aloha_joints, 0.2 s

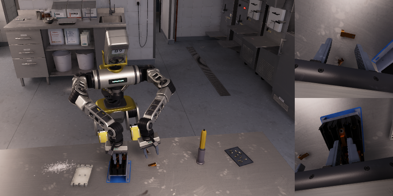R joints 102 9 -125 54 -59 73 51, 570 -102 863, -3 1 -100, -27 -96 0, 16. L joints 98 7 -119 59 -75 79 47, 550 91 849, 0 18 -98, -2 -98 -18, 52. Torso joints 350. Base. Camera 1674 -261 1864, -84 24 -49, 28 96 0
[1.716, 0.117, -2.069, 1.024, -1.310, 1.384, 0.818, 0.48, 1.774, 0.161, -2.181, 0.942, -1.022, 1.271, 0.894, 0.15, 0.350, 0.000, 0.000, 0.000]

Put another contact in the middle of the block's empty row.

[1.716, 0.118, -2.069, 1.025, -1.310, 1.384, 0.818, 0.48, 1.784, 0.167, -2.193, 0.983, -1.042, 1.239, 0.925, 0.09, 0.350, 0.000, 0.000, 0.000]
